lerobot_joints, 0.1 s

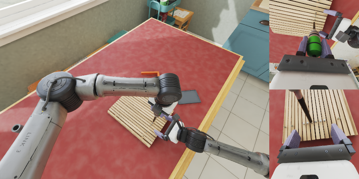R joints 33 60 -74 125 14 -24 -141, 403 -150 48, 54 66 -53, 78 -63 0, 94. L joints 85 3 -89 96 85 -91 54, 427 -107 201, 0 0 -100, -63 -77 0, 38. Torso joints 385. Base. Head 0 58. Camera 229 0 681, 54 0 -84, 0 -100 0
{"right_j1.pos": 32.5, "right_j2.pos": 59.7, "right_j3.pos": -74.1, "right_j4.pos": 125.4, "right_j5.pos": 14.3, "right_j6.pos": -24.5, "right_j7.pos": -141.4, "right_grip.pos": 100, "left_j1.pos": 85.2, "left_j2.pos": 2.5, "left_j3.pos": -89.4, "left_j4.pos": 95.8, "left_j5.pos": 85.2, "left_j6.pos": -91.0, "left_j7.pos": 53.9, "left_grip.pos": 40, "t1.pos": 385.3, "forward.pos": 0.0, "left.pos": 0.0, "turn_left.pos": 0.0, "pan.pos": -0.3, "tilt.pos": 57.6}

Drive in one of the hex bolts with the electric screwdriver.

{"right_j1.pos": 32.5, "right_j2.pos": 59.6, "right_j3.pos": -74.1, "right_j4.pos": 125.2, "right_j5.pos": 14.4, "right_j6.pos": -24.5, "right_j7.pos": -141.4, "right_grip.pos": 100, "left_j1.pos": 85.3, "left_j2.pos": 2.5, "left_j3.pos": -89.3, "left_j4.pos": 95.8, "left_j5.pos": 85.3, "left_j6.pos": -91.1, "left_j7.pos": 53.9, "left_grip.pos": 30, "t1.pos": 385.3, "forward.pos": 0.1, "left.pos": 0.2, "turn_left.pos": 0.0, "pan.pos": -0.4, "tilt.pos": 57.6}
